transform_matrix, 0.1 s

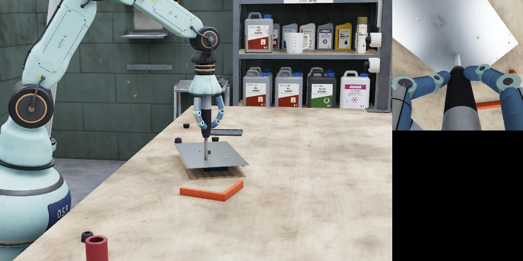R 411 207 912, 0 -2 -100, 58 -82 2, 24, tips 0 -19 145, 21 5 145, -12 15 145. Base. Camera 685 -1395 1244, -18 96 -21, 98 18 -1
matrix: 0.817 0.577 0.004 0.411 0.577 -0.817 -0.021 0.207 -0.009 0.019 -1.000 0.912; gripper: 0.024; thumb: 0.000 -0.019 0.145; index: 0.021 0.005 0.145; middle: -0.012 0.015 0.145
base: 0.000 0.000 0.000

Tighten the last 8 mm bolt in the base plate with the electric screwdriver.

matrix: 0.819 0.574 0.000 0.411 0.574 -0.818 -0.024 0.207 -0.013 0.020 -1.000 0.907; gripper: 0.009; thumb: -0.001 0.006 0.132; index: -0.023 0.002 0.117; middle: 0.013 -0.016 0.118
